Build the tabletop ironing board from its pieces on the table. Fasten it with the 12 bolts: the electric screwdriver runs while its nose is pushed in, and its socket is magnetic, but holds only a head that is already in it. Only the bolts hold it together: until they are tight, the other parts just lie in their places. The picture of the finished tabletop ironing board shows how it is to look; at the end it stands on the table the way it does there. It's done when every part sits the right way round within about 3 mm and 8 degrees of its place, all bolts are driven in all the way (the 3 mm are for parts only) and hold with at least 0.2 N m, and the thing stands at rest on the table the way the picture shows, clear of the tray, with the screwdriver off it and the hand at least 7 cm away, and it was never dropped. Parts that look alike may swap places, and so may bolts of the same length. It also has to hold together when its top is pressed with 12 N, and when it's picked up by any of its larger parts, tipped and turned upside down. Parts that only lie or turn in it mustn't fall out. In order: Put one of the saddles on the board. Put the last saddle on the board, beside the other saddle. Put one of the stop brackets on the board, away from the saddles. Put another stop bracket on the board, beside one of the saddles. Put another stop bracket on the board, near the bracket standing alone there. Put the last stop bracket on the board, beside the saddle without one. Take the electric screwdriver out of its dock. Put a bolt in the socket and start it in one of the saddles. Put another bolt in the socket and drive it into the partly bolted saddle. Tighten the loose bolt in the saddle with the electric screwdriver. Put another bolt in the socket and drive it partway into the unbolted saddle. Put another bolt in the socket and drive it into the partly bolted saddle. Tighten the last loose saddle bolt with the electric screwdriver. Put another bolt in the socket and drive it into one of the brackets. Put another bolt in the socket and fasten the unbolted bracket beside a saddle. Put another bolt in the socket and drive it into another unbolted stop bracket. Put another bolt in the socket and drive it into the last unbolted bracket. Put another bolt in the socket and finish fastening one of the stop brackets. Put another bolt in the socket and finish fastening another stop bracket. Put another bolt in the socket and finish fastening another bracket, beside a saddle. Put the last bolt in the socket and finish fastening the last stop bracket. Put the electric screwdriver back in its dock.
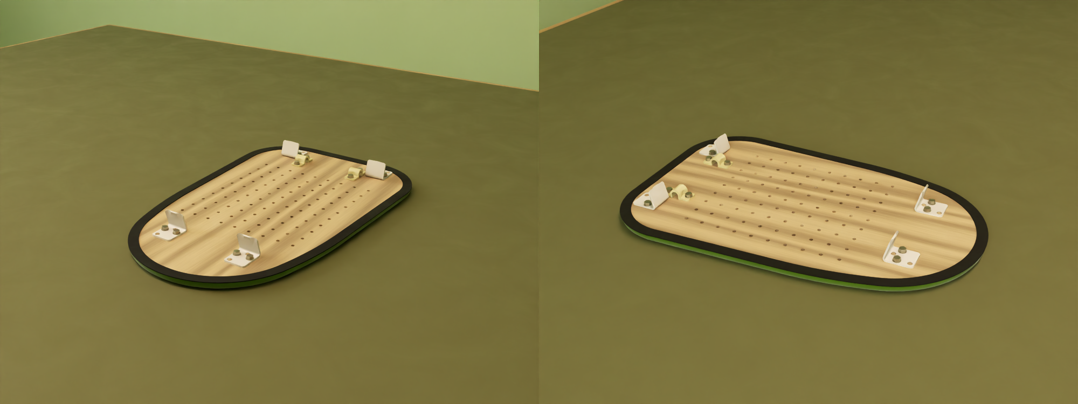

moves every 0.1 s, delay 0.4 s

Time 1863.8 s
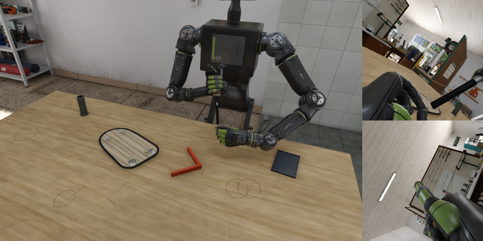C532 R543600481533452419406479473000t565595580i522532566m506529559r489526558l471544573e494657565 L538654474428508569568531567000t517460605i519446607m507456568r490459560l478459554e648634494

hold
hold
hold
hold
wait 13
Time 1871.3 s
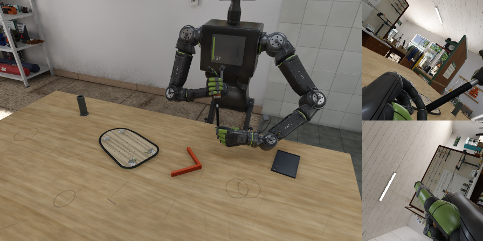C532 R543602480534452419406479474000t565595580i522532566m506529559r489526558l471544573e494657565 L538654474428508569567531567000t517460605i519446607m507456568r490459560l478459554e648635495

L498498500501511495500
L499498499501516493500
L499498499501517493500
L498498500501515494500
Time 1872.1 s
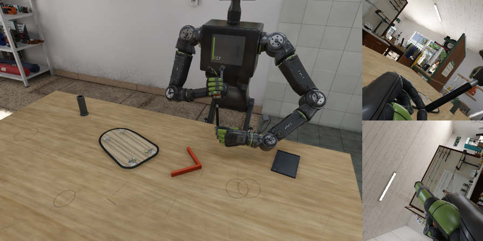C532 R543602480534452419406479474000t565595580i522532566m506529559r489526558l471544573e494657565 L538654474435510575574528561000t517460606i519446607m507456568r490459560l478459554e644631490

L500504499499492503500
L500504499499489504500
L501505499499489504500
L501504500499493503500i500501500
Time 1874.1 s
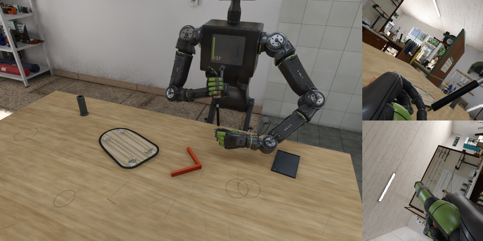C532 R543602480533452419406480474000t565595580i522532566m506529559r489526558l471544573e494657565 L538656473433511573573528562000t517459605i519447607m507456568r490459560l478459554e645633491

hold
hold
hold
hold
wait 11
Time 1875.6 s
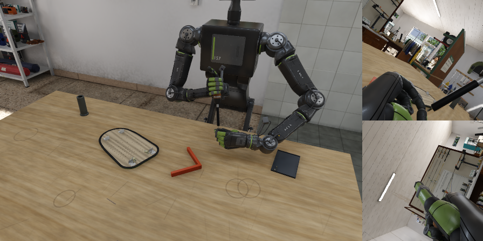C532 R543602480533452419406480474000t565595580i522532566m506529559r489526558l471544573e494657565 L538656473433511573573528562000t517459605i519447607m507456568r490459560l478459554e645633491

hold
hold
hold
hold
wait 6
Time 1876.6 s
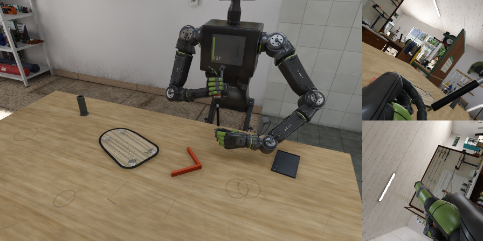C532 R543602480533452419406480474000t565595580i522532566m506529559r489526558l471544573e494657565 L538656473433511573573528562000t517459605i519447607m507456568r490459560l478459554e645633491

hold
hold
hold
hold
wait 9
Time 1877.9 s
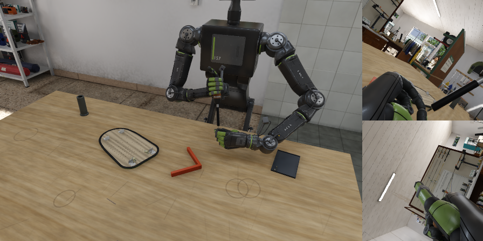C532 R543602480533452419406480474000t565595580i522532566m506529559r489526558l471544573e494657565 L538656473433511573573528562000t517459605i519447607m507456568r490459560l478459554e645633491

hold
hold
hold
hold
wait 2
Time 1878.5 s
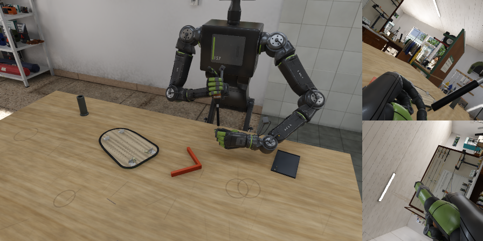C532 R543602480533452419406480474000t565595580i522532566m506529559r489526558l471544573e494657565 L538656473433511573573528562000t517459605i519447607m507456568r490459560l478459554e645633491

hold
hold
hold
hold
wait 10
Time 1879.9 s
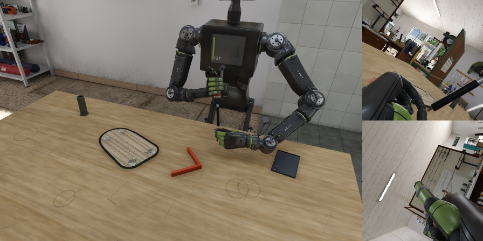C532 R543602480533452419406480474000t565595580i522532566m506529559r489526558l471544573e494657565 L538656473433511573573528562000t517459605i519447607m507456568r490459560l478459554e645633491

hold
hold
hold
hold
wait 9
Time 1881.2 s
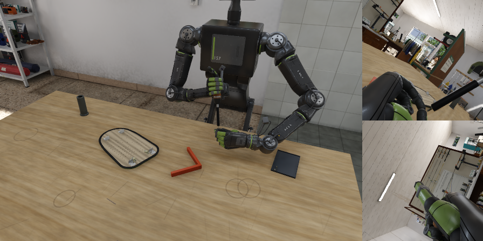C532 R543602480533452419406480474000t565595580i522532566m506529559r489526558l471544573e494657565 L538656473433511573573528562000t517459605i519447607m507456568r490459560l478459554e645633491

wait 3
R498492504 L500501500497501501500t501500500i500500499m500500501r500500501l501500501
R494484508 L500504498492503501500t500503501i499497500m500500502r500501503l500500502
R480486507501502500500 L500502498484506502500t500507501i499494500m499499504r500502504
R462496503503504499500 L499499498476509503500t500507501i499494501l500500502
R451504500504505499500e469494516 L499497499476508502500m500500502r500500502
R449506499504505499500 L499497500481506501500m500500502r500500502l500500502
R450506500504506499500 L500498501489504501500i500499500
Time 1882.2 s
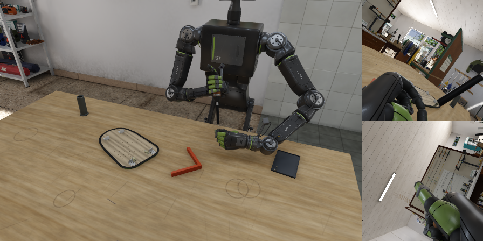C532 R542598482533452419406480474000t565595580i522532566m506529559r489526558l471544573e492657566 L539658472435516574574534558000t517460606i519445607m507456569r490459562l478460555e642633490

R450507501504506499500 Lm500500502r500500501
R448507500504506499500e469487519 Lm500501501l501501502
R447508498504506498500 Lm500501501
R447507498504506498500 Ll500501501
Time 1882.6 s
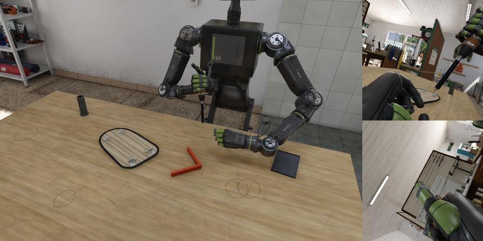C532 R521600482526456414404483479000t565595580i522532566m506529559r489526558l471544573e479654574 L538658471442536573577552536003t518466606i518440608m506456572r490460565l478460558e639630487

R448505499505506499500 L500498501499500500500
R449503500505506499500e474481516
R449503500505506498500
R449505498504506498500
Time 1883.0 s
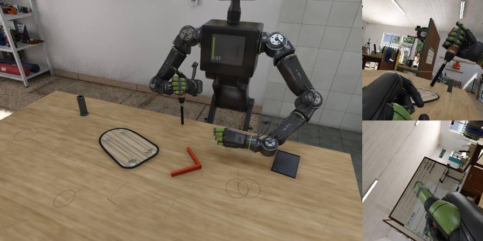C532 R498604482518460410402486487000t565595580i522532566m506529559r489526558l471544573e467648583 L539658471442537573578553535003t518466606i518440608m506456574r490460566l479461560e639630487

R450507496504505499500
R451506497505505499500
R452504498505506499500e485481509
R451505499505506499500
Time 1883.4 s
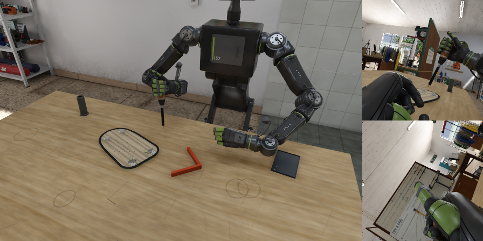C532 R475606482509466406401489494000t565595580i522532566m506529559r489526558l471544573e458640590 L538658471442538573578553534003t518466606i518440608m506456574r490460566l478461560e639630486

R449506500505506498500
R447508501505506498500
R445508501504506499500
R446507500504506499500 L501499500
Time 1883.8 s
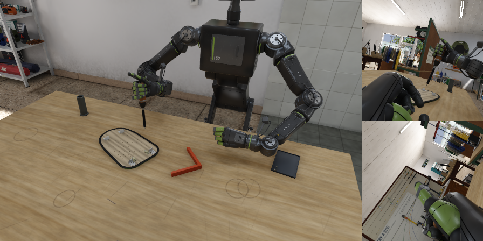C532 R453610481502471404400490501000t565595580i522532566m506529559r489526558l471544573e451633595 L538658471442538573578553534003t518466606i518440608m506456574r490460566l478461560e639630487

R449507498505506499500e492488498
R451508497505506499500
R453510499505505498500 L501499501
R467514500504504499500
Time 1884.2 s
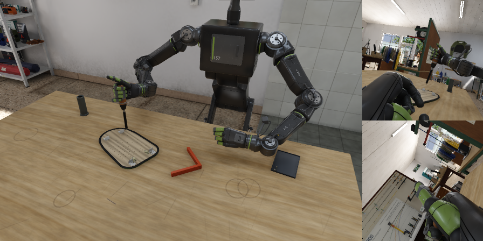C532 R429614481493477403401492509000t565595580i522532566m506529559r489526558l471544573e448627598 L538658471442538573578553534003t518466606i518440608m506456574r490460566l478461560e639630487

R484518501
R498517500
R502509501
R503504501501501499500
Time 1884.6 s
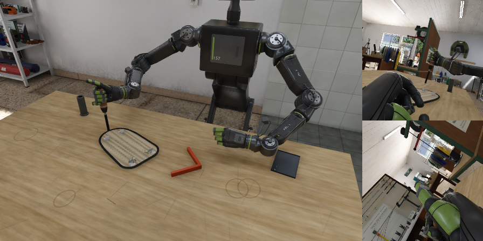C532 R408619481485483403401494516000t565595580i522532566m506529559r489526558l471544573e446625596 L538658471442538573578553534003t518466606i518440608m506456574r490460566l478461560e639630486

R502502501
R501501501
hold
hold
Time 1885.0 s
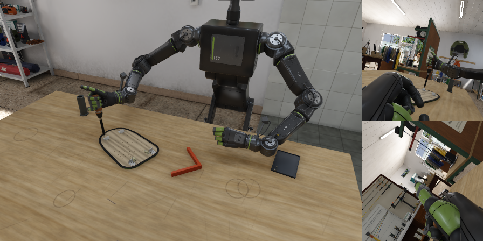C532 R405625481484484403402494517000t565595580i522532566m506529559r489526558l471544573e448627596 L538658471442538573578553534003t518466606i518440608m506456574r490460566l478461560e639630487

hold
hold
hold
R502498500
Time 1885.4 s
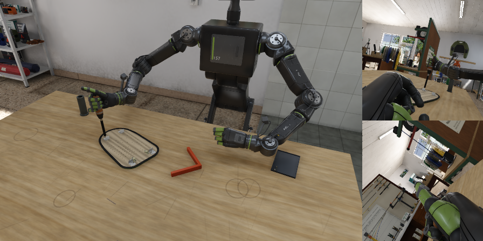C532 R405626481483484403402494518000t565595580i522532566m506529559r489526558l471544573e448628596 L538658471442538573578553534003t518466606i518440608m506456574r490460566l478461560e639630487

hold
hold
hold
hold
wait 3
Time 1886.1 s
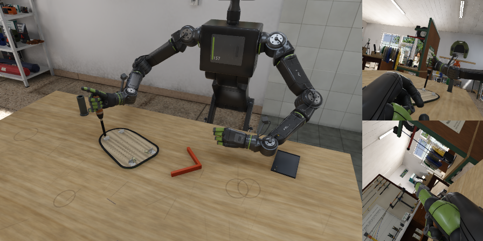C532 R405626481483484403402494518000t565595580i522532566m506529559r489526558l471544573e448628595 L538658471442538573578553534003t518466606i518440608m506456574r490460566l478461560e639630487

hold
hold
hold
hold
hold
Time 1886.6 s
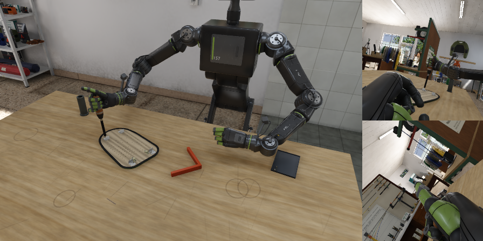C532 R405626481483484403402494518000t565595580i522532566m506529559r489526558l471544573e448628595 L538658471442538573578553534003t518466606i518440608m506456574r490460566l478461560e639630487

hold
hold
hold
hold
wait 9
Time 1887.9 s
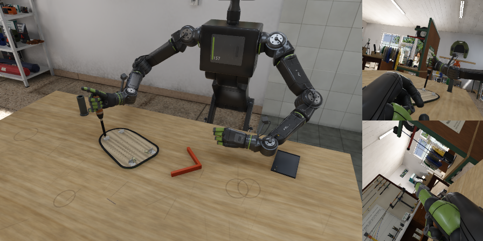C532 R405626481483484403402494518000t565595580i522532566m506529559r489526558l471544573e448628595 L538658471442538573578553534003t518466606i518440608m506456574r490460566l478461560e639630487

hold
hold
hold
hold
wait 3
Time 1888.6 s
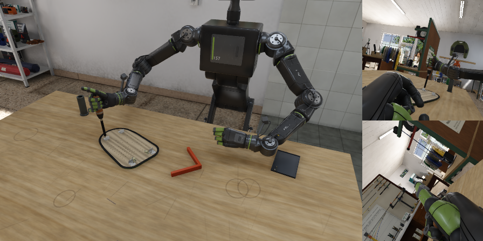C532 R405626481483484403402494518000t565595580i522532566m506529559r489526558l471544573e448628595 L538658471442538573578553534003t518466606i518440608m506456574r490460566l478461560e639630487

hold
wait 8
R500498500
R499499499501499500500
R500501498
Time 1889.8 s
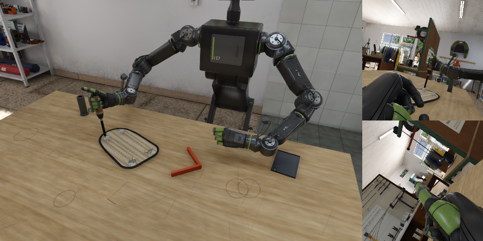C532 R405626481483484403402494518000t565595580i522532566m506529559r489526558l471544573e448628595 L538658471442538573578553534003t518466606i518440608m506456574r490460566l478461560e639630487

R500504498501500500500
R500504499
R501501500
hold
hold
